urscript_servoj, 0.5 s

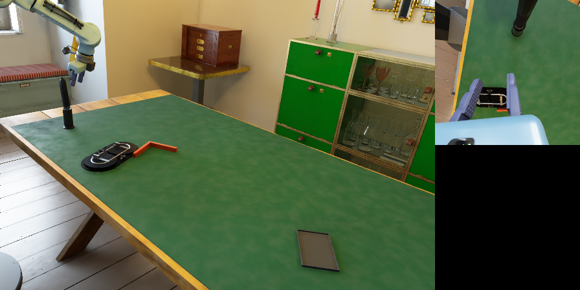R joints 5 31 -3 91 -6 82 18, 566 -6 249, -15 28 -95, 84 54 3, 45. Torso joints 493. Base. Camera -98 -1344 640, 69 59 -42, 67 -73 8
servoj([0.0803, 0.5436, -0.0462, 1.5924, -0.1020, 1.4303, 0.3222])
rq_move(96)
set_torso([0.493])
set_base([0.000, 0.000, 0.0000])

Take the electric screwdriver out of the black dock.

servoj([-0.0558, 0.5243, -0.0485, 1.5560, 0.0174, 1.4726, 0.6169])
